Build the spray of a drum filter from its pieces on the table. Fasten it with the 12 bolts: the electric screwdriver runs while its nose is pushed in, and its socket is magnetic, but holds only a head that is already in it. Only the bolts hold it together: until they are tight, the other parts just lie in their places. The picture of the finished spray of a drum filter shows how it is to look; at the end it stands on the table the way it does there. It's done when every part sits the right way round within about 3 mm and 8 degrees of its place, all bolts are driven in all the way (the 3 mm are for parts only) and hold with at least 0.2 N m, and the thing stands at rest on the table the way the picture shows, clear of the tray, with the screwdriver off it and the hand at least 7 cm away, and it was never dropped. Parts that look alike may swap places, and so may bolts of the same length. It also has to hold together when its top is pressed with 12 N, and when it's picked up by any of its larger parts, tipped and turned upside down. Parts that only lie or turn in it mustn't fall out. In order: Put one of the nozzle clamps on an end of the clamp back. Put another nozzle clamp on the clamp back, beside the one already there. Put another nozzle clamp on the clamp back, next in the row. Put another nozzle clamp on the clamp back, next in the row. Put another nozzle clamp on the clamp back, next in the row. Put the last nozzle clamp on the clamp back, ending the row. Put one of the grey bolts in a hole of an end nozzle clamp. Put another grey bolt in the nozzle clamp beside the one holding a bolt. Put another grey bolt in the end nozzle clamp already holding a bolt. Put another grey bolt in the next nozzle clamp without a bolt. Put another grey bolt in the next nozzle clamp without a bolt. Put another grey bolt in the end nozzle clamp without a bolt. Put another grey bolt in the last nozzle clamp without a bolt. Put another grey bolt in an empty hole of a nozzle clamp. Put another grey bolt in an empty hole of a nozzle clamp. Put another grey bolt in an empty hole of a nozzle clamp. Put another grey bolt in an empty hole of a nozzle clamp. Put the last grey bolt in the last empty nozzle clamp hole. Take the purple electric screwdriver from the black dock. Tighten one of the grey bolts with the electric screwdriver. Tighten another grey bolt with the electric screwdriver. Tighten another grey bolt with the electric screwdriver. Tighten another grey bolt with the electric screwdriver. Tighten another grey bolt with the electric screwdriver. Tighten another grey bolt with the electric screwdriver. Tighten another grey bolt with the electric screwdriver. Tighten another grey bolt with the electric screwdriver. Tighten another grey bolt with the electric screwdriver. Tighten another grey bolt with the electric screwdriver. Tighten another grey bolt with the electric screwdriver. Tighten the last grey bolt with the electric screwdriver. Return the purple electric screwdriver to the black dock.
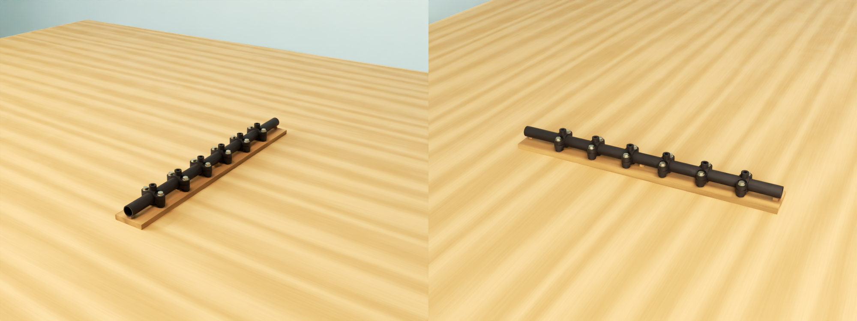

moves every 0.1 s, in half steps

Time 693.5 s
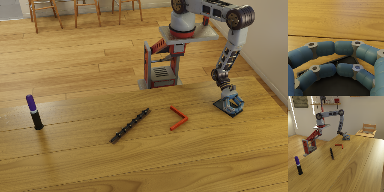C540 R633772545530545416406501467000t518493629i518505630m482508631r482492630e622650588

R502496500
R502496500
hold
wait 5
R500502500
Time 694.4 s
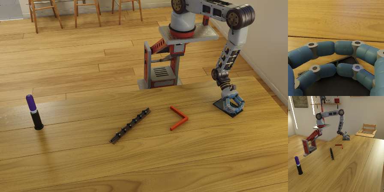C540 R634772545530545416406501467000t518493629i518505630m482508631r482492630e622649588

hold
R500504500
Rt500503498i500494496m500492495
Rt500501499i500498498m500495497r500505497
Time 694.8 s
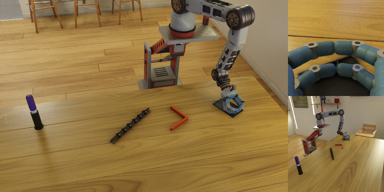C540 R634772545530545416406501467000t518493629i518505630m482508631r482492630e622650588

Rt500498500i500503500m500500499r500500499
Rt500497501i500505501m500502500r500498500
Rt500497501i500505501m500503500r500497500
Rt500497501i500505501m500505501r500496501
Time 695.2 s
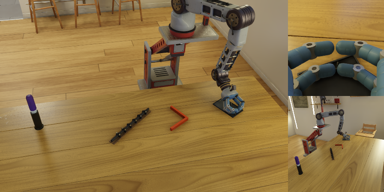C540 R634772545530545416406501467002t518490630i518509630m482509630r482491630e622650588

Rm500503500
hold
Rt500498500i500502500m500501500r500498500
Rt500498500i500502500m500502500r500498500
Rt500498500i500502500
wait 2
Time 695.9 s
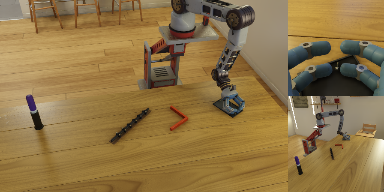C540 R634772545530545416406501467011t518486631i518514631m482513630r482486631e622650588

R502500496
R502498494
R500500496
hold
hold
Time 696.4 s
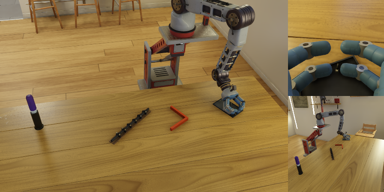C540 R634772545530545416406501467012t518486631i518514631m482513631r482486631e622650588

hold
Rm500501501
R500502500
Rm500502501
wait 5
R500504500498500498500
R500504500496500498500t500503500i500497500m500498500r500503500
Rt500505500i500495500m500495500r500505500
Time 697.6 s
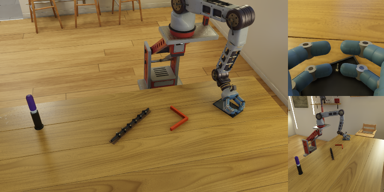C540 R634772545530544415406501467011t518487631i518514631m482513630r482487631e622650588

Rt500505500i500495500r500505500
Rt500504500i500495500m500496501r500505500
Rt500504500i500495500m500495500r500505500
Rt500504500i500495500m500500499r500500499
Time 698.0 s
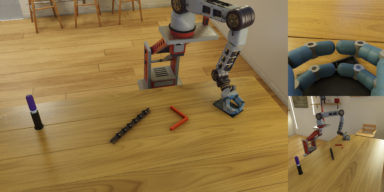C540 R634772545530544415406501467000t518492631i518508631m482509631r482491631e622651588

Rt500499499i500499499m500498499r500502499
Rt500501498i500496497m500495497r500505497
Rt500503497i500494495m500492496r500508496
Ri500493496m500492496r500508496
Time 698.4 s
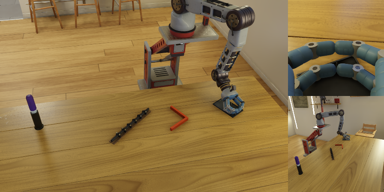C540 R634772545530544415406501467000t518493630i518505630m482507629r482493630e622651588

Rt500502499i500496498m500495498r500505498
Ri500497498
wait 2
R500500498
R500498498
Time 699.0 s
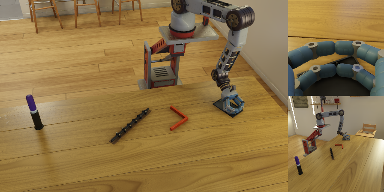C540 R634772545530544415406501467000t518493630i518505630m482508630r482493630e622651588

R500496498i500496498m500495498r500505498
R502496498t500502498i500495497m500494497r500505497
R502496498t500503498r500506497
Rt500504498i500494497m500492496
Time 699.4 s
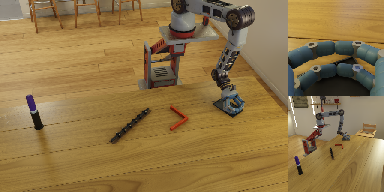C540 R634772545530544415406501467000t518493629i518505629m482508630r482494629e622650588

Ri500494497r500507497
R500500500i500494496r500507496
hold
hold
